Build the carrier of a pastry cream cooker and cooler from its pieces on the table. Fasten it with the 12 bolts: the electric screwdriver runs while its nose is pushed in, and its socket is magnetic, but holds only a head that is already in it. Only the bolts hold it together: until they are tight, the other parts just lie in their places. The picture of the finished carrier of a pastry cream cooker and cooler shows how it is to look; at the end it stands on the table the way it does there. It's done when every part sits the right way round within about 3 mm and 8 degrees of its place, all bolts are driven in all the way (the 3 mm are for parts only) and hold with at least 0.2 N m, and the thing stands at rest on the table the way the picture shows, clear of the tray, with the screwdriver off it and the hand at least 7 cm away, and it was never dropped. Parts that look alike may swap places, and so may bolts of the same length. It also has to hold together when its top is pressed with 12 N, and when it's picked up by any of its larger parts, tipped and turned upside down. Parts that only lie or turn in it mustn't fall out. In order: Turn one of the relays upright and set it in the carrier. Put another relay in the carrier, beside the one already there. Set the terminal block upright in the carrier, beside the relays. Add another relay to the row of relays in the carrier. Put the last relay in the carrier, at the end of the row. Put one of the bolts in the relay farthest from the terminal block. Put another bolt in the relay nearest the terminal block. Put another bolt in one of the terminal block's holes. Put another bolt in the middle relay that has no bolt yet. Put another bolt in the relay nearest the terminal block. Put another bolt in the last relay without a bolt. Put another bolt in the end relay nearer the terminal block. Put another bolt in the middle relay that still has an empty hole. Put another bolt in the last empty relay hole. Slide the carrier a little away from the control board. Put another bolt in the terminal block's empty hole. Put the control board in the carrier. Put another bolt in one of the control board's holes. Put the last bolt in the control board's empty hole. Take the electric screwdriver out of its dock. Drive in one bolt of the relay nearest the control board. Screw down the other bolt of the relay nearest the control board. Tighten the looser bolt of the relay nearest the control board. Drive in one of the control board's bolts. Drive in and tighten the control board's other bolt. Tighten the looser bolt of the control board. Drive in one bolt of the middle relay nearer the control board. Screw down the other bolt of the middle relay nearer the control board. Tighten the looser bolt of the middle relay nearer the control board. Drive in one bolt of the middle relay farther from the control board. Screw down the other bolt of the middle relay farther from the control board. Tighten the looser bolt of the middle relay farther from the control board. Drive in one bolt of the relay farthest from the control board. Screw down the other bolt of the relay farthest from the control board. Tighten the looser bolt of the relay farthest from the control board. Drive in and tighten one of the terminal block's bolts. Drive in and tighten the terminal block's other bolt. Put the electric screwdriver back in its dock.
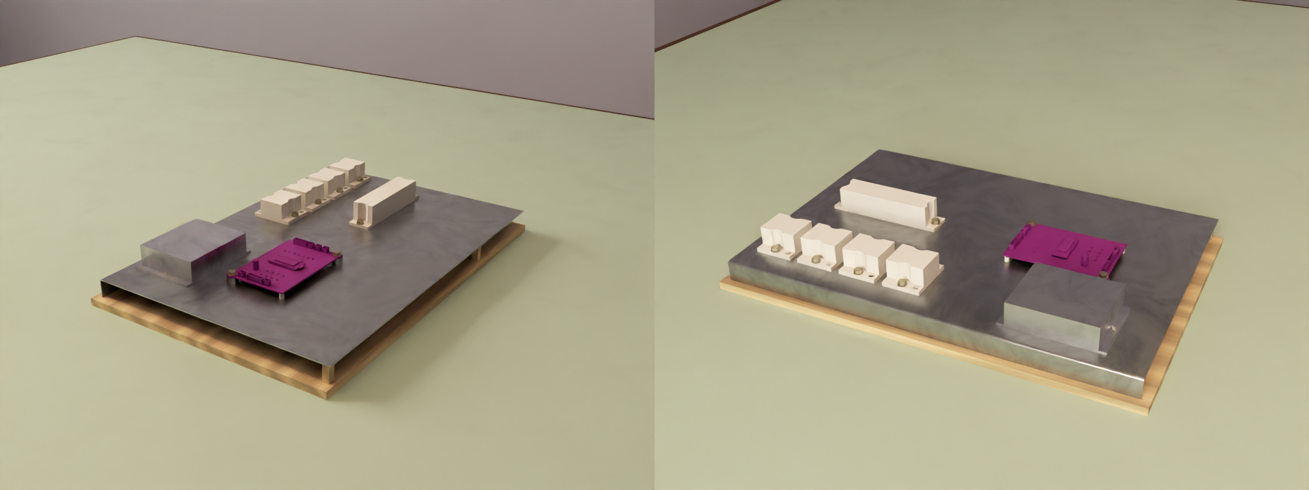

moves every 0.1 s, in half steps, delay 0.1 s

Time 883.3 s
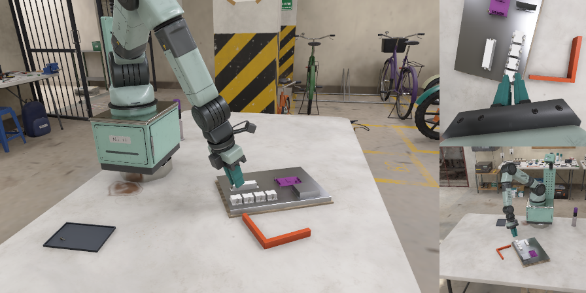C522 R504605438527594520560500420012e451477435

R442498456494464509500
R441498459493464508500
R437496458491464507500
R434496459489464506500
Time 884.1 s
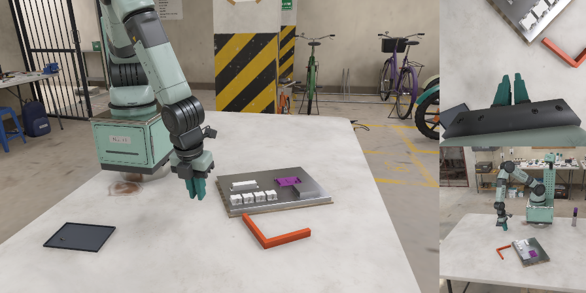C522 R476604420507598517593500463012e440475433

R433502469485466505500
R434500472483466504500
R436502472484466502500
R436502471482466502500
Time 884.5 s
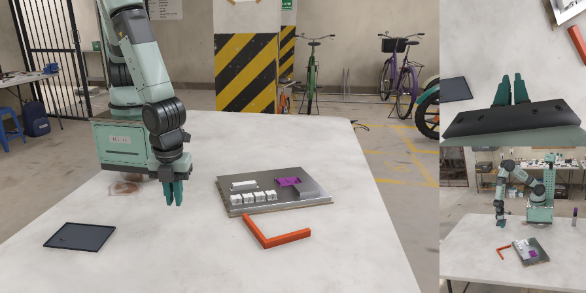C522 R462604414501600507599500488012e436472435

R438504471483466500500
R441504475481466499500
R442504477481466499500
R443504480482466497500
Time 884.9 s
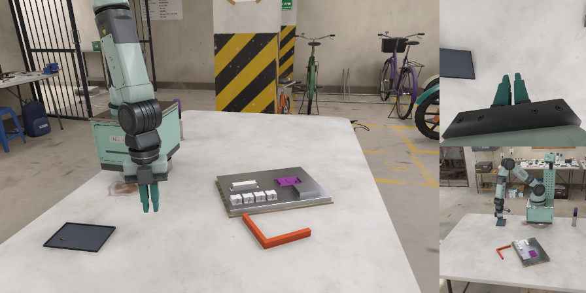C522 R449605408501600494599500514012e432470436

R441504481481468495500
R442504484481468493500
R442504488481468493500e496506494
R444506491480470492500
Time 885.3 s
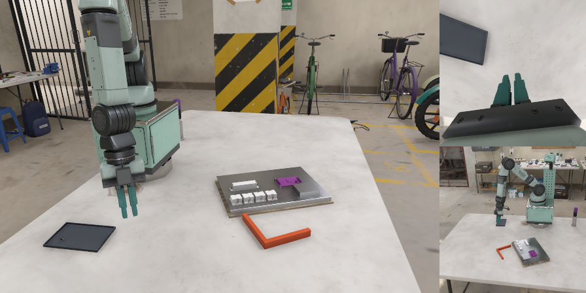C522 R437606404508598481593500538012e429470436

R447506492480470490500
R446506494481468488500
R447508498482470486500
R448508501482470486500
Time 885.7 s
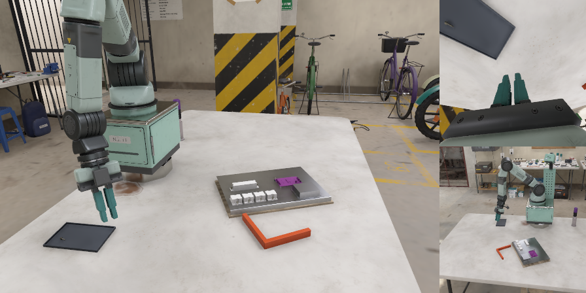C522 R425607402521593471581500558012e425473433

R451508504482470484500
R453508505483470483500
R450508506482472480500
R453510510485472479500
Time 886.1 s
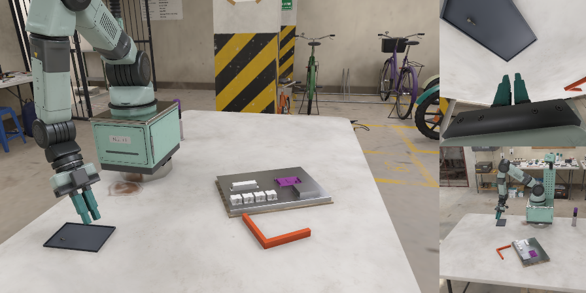C522 R414609403539586466566500575012e410479428

R453512511487472480500
R451512511487470480500
R451510511487472478500
R450508512490472477500
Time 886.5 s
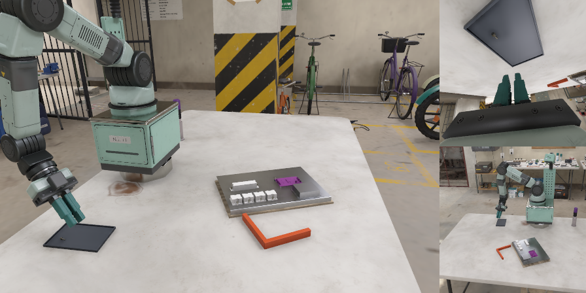C522 R404611405558575468548500588012e393489426

R458508514491474479500
R461508512492478482500
R470512510495484485500
R477520508498488488500
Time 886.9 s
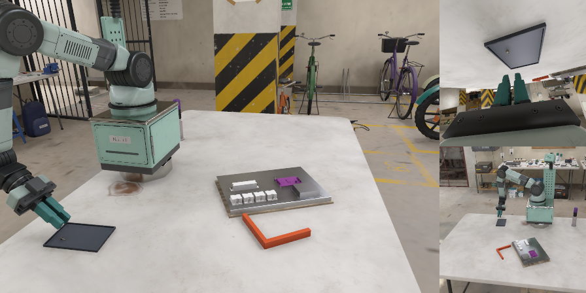C522 R395613408574563476531500595012e381500426

R487522506498492493500
R494520504
R499514502
hold
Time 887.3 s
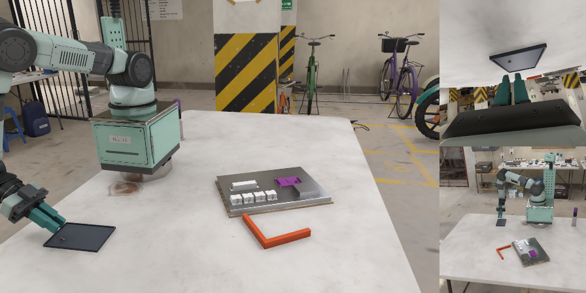C522 R391617409579558480524499597012e376508426

hold
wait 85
R500502500
R501508498
R501514498
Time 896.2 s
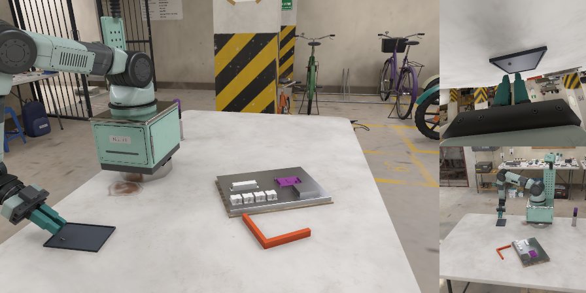C522 R391618409579558480525499597012e376509426

R501520498
R501524498
R500520500
R500514500
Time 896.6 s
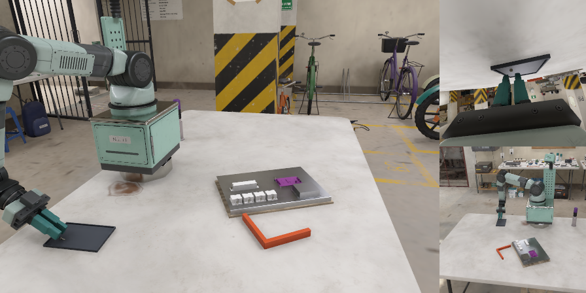C522 R392622409579558480524499597012e375513425

hold
R500504500500500500497
R500502500500500500497
R500500500500500500505
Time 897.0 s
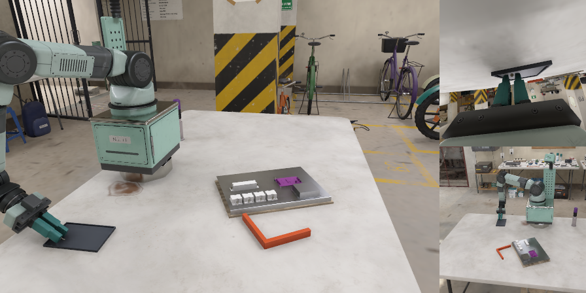C522 R392624409579558480525499597012e375514425

R500500500500500500505
R500500500500500500505
R500500500500500500505
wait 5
Re523508485
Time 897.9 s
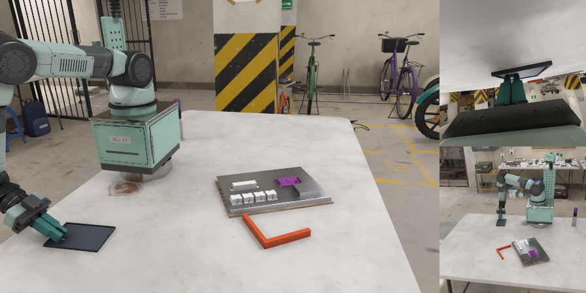C522 R392624409579558480525499597006e375514425

hold
hold
hold
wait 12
R500494500
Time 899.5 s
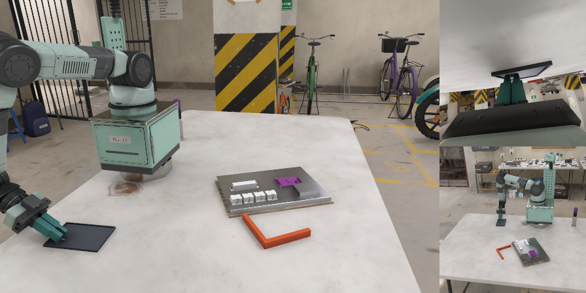C522 R392624409579558480525499597006e378515423

R502486501
R508476501499500502500
R519470501500498504500
R544468498501494509500
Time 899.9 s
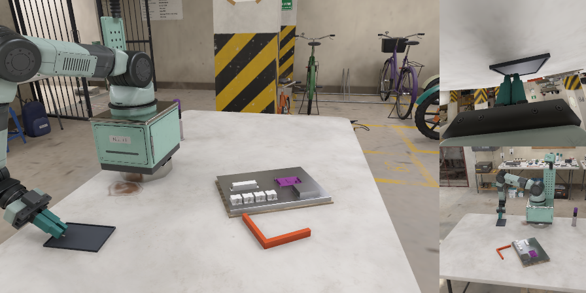C522 R393620409579559480525500597006e379512423

R566472496502492512500
R586476495500490515500
R595480494499490519500
R602480493498490521500
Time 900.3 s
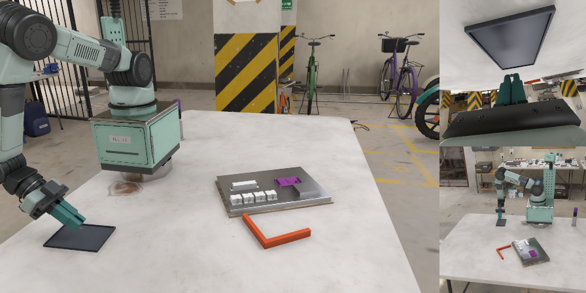C522 R408614408573566485519502598006e391501421

R601480495498490523500
R600482498498490523500
R600484503497490525500
R600484507495492528500
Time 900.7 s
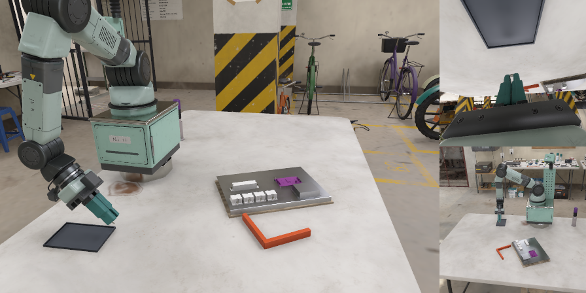C522 R430611407562577488511506599006e412488422

R600484509493494529500
R600484514493494529500
R597486517492494531500
R598486519489494532500
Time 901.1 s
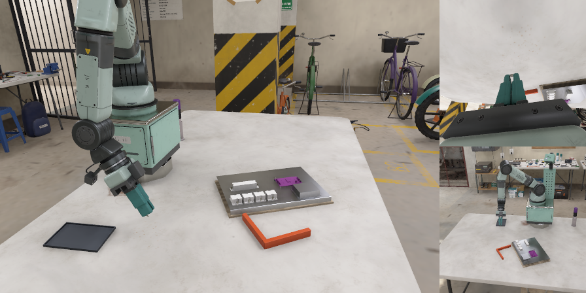C522 R451607410545588487503513599006e434477430

R599488522488494532500
R599488522488494532500
R596488523488494532500
R597488527490494531500
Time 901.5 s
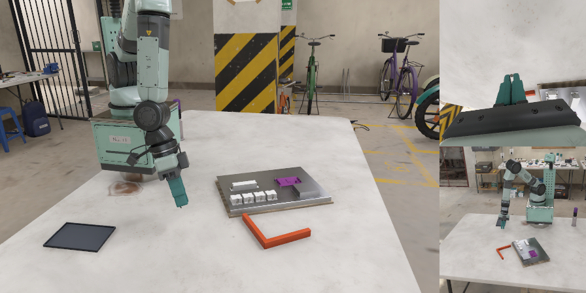C522 R472604414523595480495521598006e457470445

R596488529491494529500
R594492533492494527500
R597498538494494526500
R595502542497494525500
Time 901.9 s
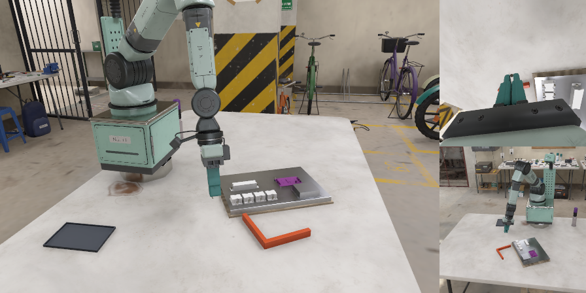C522 R492602421504597474485526595006e473470461

R592504545498496523500
R588508550501496520500
R588510554503496519500
R588510556506498517500
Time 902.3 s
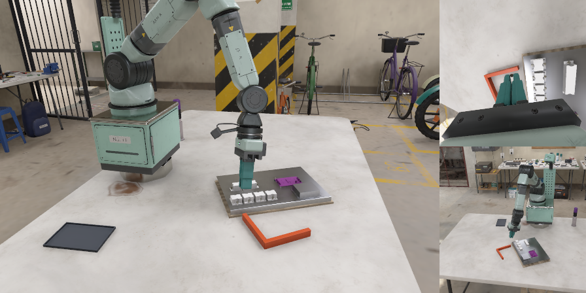C522 R512603431489596474478524595006e483475467

R589512557507500516500
R589514557507500514500
R591518559509500514500
R591518559509500514500
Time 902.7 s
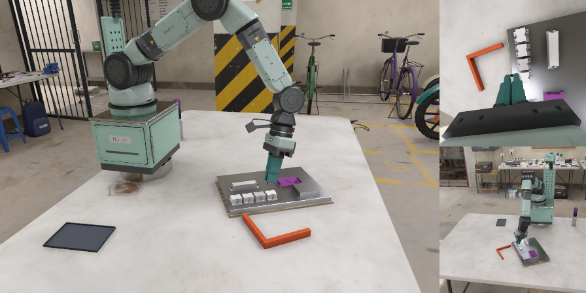C522 R533606445477595479475515596006e495489469

R588516561510502513500
R584516559508502512500
R581516556508502512500
R572518552507502509500
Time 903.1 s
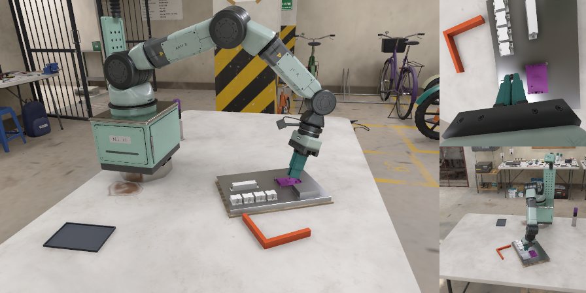C522 R550609456468594485476507597006e503503473

R560520545505502509500
R542526534506502507500
R526530521
R512526507502500501500
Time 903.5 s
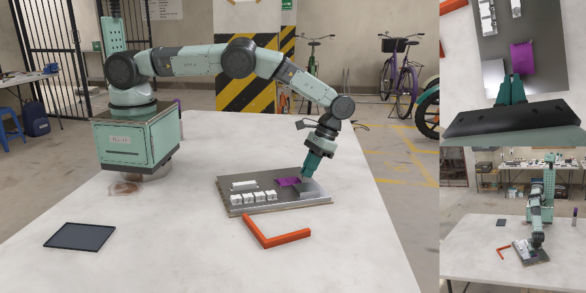C522 R561614465462592490477501597006e509524480

R504520501
R499510497
hold
hold
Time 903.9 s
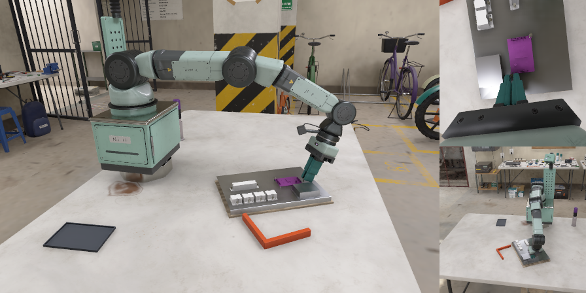C522 R562618466462592491477500597006e510530481

hold
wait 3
R500500500499500502500
hold
R500502500
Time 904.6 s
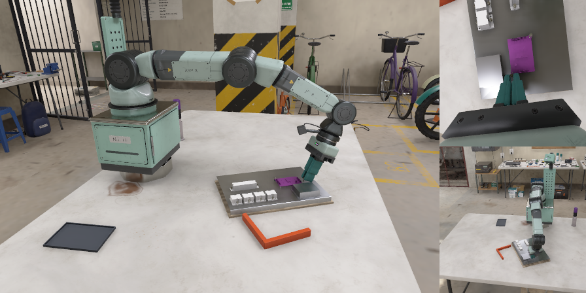C522 R562618466461592490477501597006e510530481

hold
hold
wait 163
R497502501
R494506500
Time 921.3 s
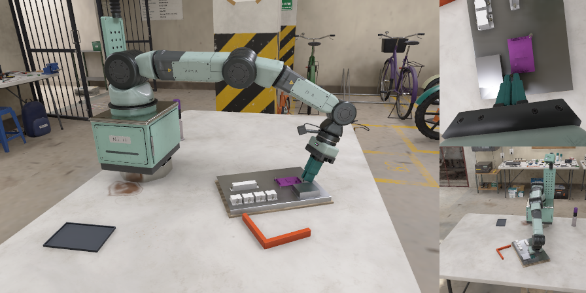C522 R562618466461592490477501597006e510531481

R494506500
hold
R498502499
hold
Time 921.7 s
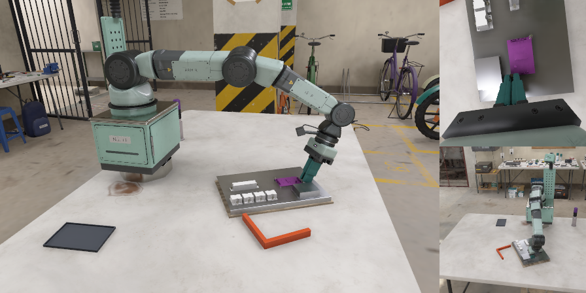C522 R561619466461592490477501597006e510530481

R500502500
R502502501
R500504500
hold
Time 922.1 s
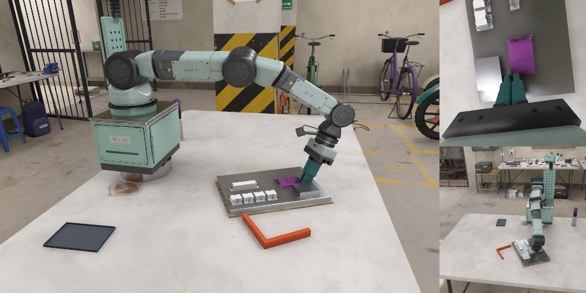C522 R561619465461592490477501597006e510531481

R500504500
hold
R500504500
R500504500
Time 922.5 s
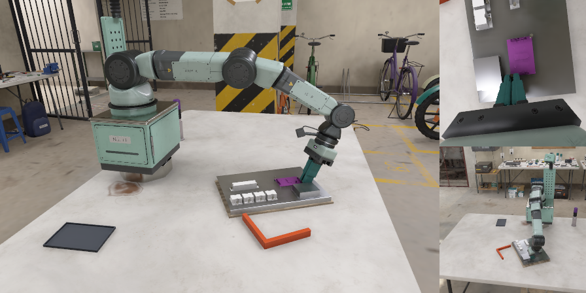C522 R561620465461592490477501597006e510531481

R500504500
hold
hold
hold
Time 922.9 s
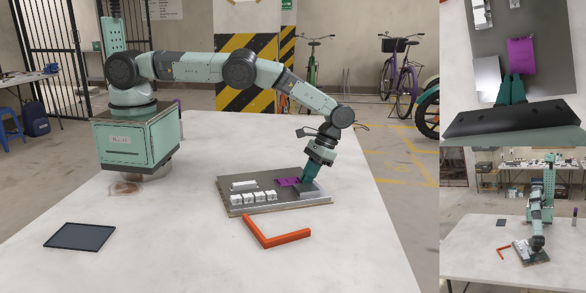C522 R561620465461592490477501597006e510532481

Re502496507
hold
hold
hold
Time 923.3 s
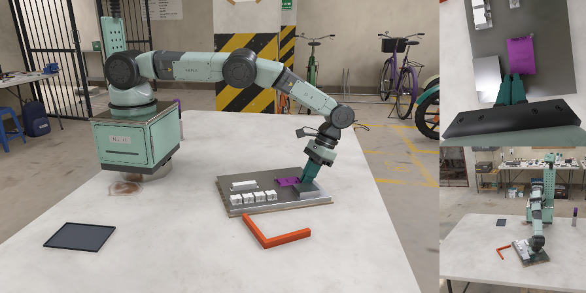C522 R561620465461592490477501597006e510531482

hold
hold
hold
hold
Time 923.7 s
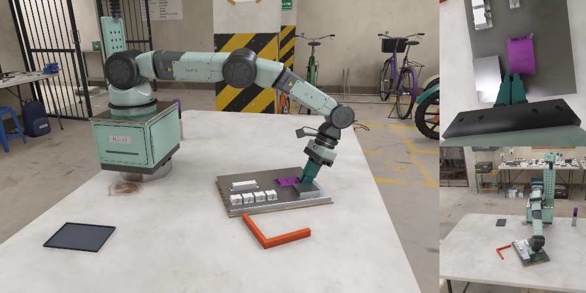C522 R561620465461592490477501597006e510531482

hold
hold
hold
hold
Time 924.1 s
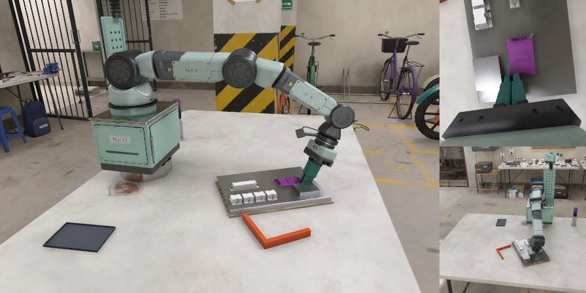C522 R561620465461592490477501597006e510531482

hold
hold
hold
hold
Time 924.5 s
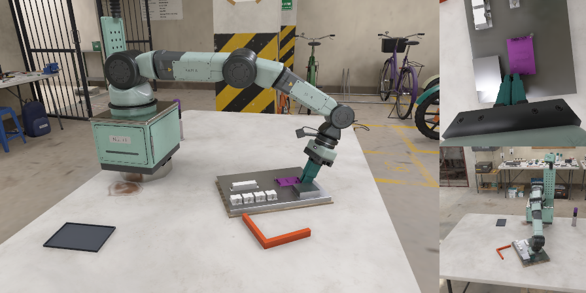C522 R561620465461592490477501597006e510531482

hold
hold
hold
hold
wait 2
